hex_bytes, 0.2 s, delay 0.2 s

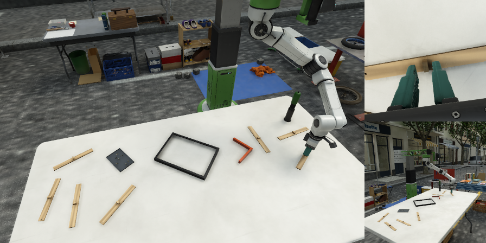R 677 995 800, 0 100 0, -65 0 -76, 24. Base. Camera 1032, -2 68 73, 100 3 0

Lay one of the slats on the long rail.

805801847800800800BE9800800800
